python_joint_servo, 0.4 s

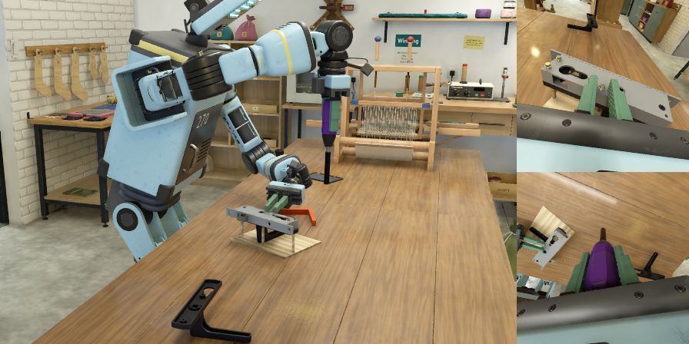R joints 124 49 -88 81 -81 106 3, 532 -349 403, 0 0 -100, 50 -86 0, 34. L joints 42 13 -54 90 -84 52 -73, 346 -134 113, -21 -95 -22, -98 21 0, 17. Torso joints 472. Base. Camera 706 -1750 637, -24 94 -24, 97 24 1
right.servo_j([2.168, 0.857, -1.534, 1.409, -1.421, 1.853, 0.050])
right.gripper.move(0.034)
left.servo_j([0.734, 0.222, -0.945, 1.579, -1.459, 0.911, -1.275])
left.gripper.move(0.017)
torso.move(0.472)
base.move(0.000, 0.000, 0.000)

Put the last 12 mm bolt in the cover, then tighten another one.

right.servo_j([2.169, 0.856, -1.533, 1.409, -1.420, 1.855, 0.051])
right.gripper.move(0.000)
left.servo_j([0.755, 0.313, -0.924, 1.697, -1.457, 0.935, -1.175])
left.gripper.move(0.042)
